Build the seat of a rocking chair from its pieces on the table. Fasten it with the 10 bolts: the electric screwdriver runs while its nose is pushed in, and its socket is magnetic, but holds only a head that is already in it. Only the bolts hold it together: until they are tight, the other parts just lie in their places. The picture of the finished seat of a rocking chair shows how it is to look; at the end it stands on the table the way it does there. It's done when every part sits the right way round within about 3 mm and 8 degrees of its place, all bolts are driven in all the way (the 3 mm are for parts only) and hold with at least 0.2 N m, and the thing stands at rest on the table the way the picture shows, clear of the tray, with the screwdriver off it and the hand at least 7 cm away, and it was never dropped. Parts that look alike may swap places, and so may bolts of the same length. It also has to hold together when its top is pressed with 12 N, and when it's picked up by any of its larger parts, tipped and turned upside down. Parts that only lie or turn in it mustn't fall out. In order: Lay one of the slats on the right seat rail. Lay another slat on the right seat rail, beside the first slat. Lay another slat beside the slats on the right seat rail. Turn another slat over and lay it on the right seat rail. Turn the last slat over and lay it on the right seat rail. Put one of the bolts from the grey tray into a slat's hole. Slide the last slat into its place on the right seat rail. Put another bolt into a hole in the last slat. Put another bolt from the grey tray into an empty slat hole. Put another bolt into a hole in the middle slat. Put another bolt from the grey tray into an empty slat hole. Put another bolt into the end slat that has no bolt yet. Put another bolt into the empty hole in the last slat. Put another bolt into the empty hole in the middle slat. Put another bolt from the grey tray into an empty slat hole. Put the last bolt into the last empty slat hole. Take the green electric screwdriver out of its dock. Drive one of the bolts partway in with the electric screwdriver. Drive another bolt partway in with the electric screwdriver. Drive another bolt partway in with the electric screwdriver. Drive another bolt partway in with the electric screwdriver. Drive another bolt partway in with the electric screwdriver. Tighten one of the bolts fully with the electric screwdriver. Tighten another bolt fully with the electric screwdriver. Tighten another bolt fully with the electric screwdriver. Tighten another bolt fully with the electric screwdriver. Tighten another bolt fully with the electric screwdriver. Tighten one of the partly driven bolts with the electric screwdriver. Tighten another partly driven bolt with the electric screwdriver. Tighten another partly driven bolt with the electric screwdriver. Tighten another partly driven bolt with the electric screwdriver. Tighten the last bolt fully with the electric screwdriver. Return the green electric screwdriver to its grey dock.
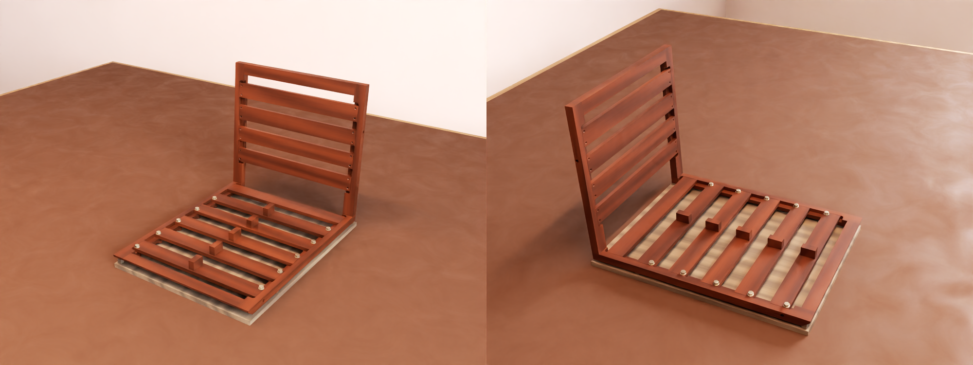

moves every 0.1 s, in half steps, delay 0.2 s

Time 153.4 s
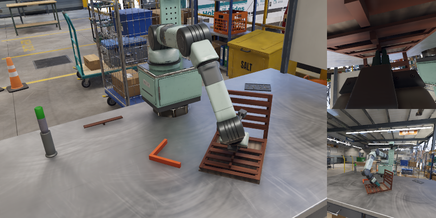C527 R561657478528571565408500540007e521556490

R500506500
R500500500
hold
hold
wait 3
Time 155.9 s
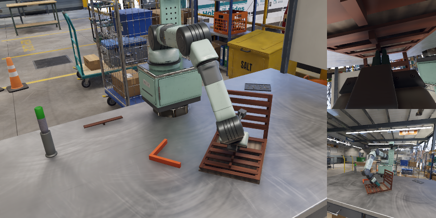C527 R561657478529571565409500540007e521555490

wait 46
R500500500500500500511
hold
hold
hold
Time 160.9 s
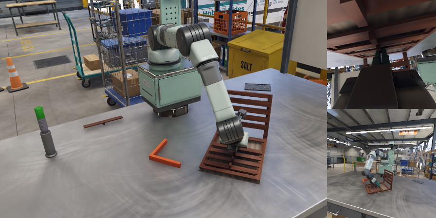C527 R561657478528571565409500540007e521556490

R500496500
R500486500
R494474500
R479462500499502497500
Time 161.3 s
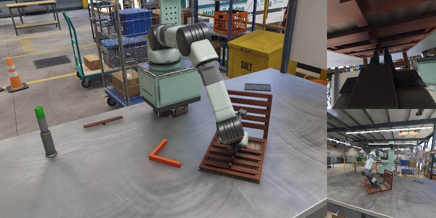C527 R561657478528571565409500540018e521555490

R460460500497506495500
R436468502499510491500
R418476507497510491500
R410484511495512490500
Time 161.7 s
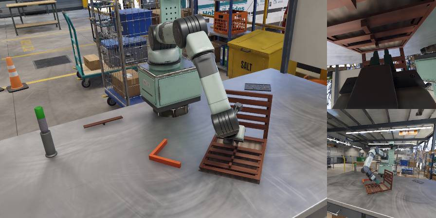C527 R557650478531571563409502542018e517547491

R409490515493512489500
R408494517494512487500
R409494521494514487500
R412496524493514489500
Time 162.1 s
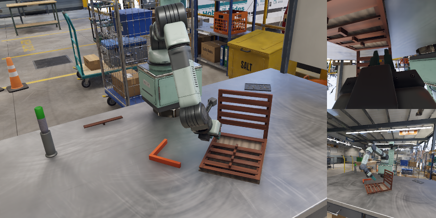C527 R538646480542570557414511550018e501538491

R415498527492514491500
R418500532490514491500
R419500535490514491500
R421500537489514490500
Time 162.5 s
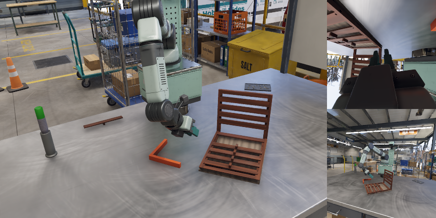C527 R519645485554569548421521558018e482532494

R424502540489516490500
R424502545488516492500
R427502550486516491500
R428500552486518491500
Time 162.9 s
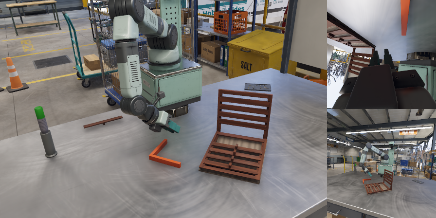C527 R501646494564568535431533564018e464529500

R430500553485518493500
R437500551483518494500
R440500550481520494500
R439500552480520496500
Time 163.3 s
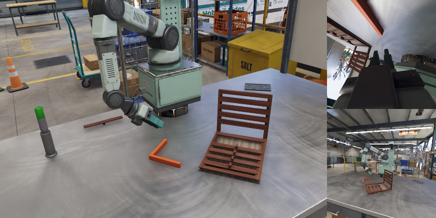C527 R486646505572567518442544569018e445527512

R438500549480522498500
R435502550480524498500
R433504550477524499500
R430504547476524503500
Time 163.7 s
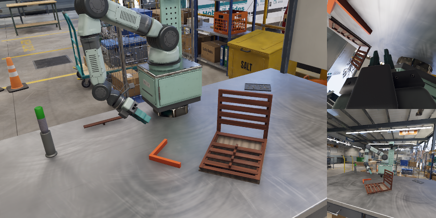C527 R472646516576565496455556569018e428527530

R424502545475526505500
R419502547475528507500
R421502548476528509500
R418502553475528511500
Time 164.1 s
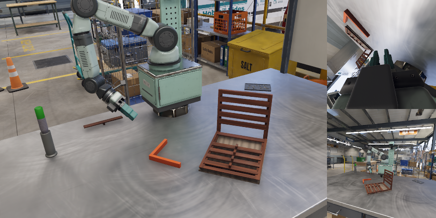C527 R457646526572563470467568565018e415528554

R418504558477526513500
R423506561479526514500
R432510562483526513500
R442514555486522512500
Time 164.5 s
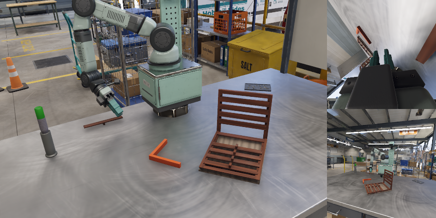C527 R439647537558560445474577558018e411531579

R450516549487518513500
R462522540492514510500
R476524528496510507500
R487522515
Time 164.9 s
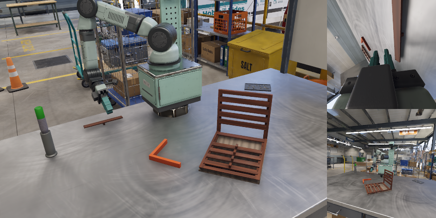C527 R426650550542558430475582552018e412535599

R494514504499502502500
R499506502
hold
R500500500
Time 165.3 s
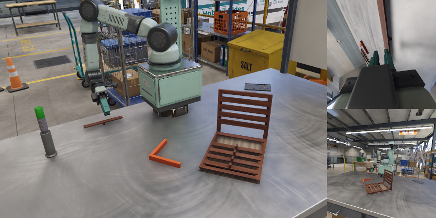C527 R422654554536557426475582551018e412540604

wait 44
R499502497
R497506497
R499510497500502500500
R501512498
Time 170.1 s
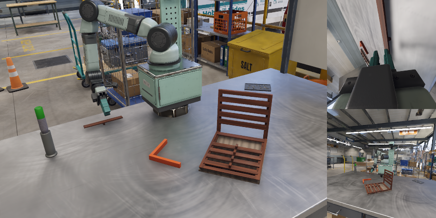C527 R422654554536557426475582552018e412540604

R501512498
R501512498
R501510498
R501510498
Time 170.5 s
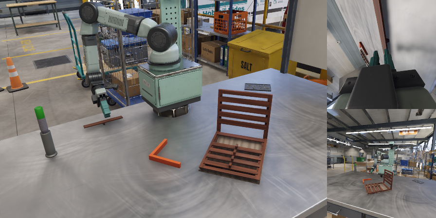C527 R422657553535557426476582552018e411543604

R501510498
R500510500
R500508500
R500506500
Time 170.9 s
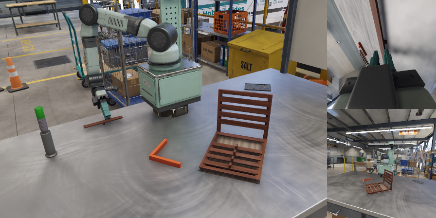C527 R422659553535557426475582552018e410545604

R500504500
R500504500
R500504500
R500504500
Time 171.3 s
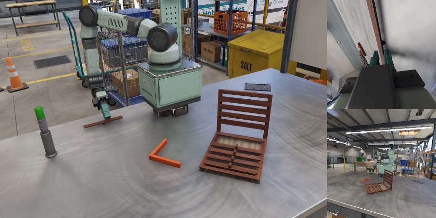C527 R422660553535557426475582552018e410546605

hold
R500502500
R498504499
hold
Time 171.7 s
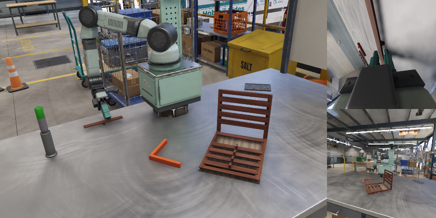C527 R422661553535557426475582552018e410547605

R500500500
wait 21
R501500498
R501500496
R502500494
R502500492
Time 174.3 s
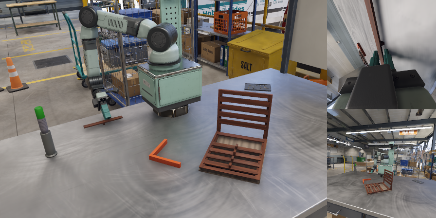C527 R422661553535557426475582552018e410547605

R501500490
R501500492
R501500496
hold
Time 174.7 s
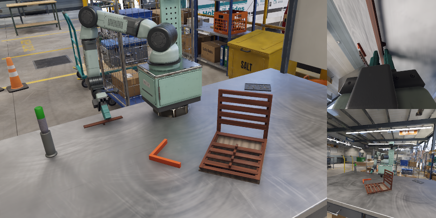C527 R422661551535557426475582552018e409547604

hold
R500500500500500500496
hold
hold
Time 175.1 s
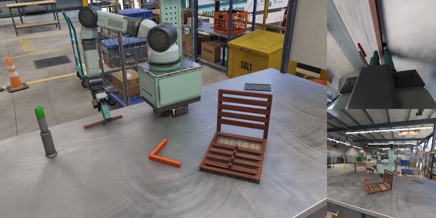C527 R422661551535557426475582552018e409547604

R500500500500500500496
hold
R500500500500500500497
hold
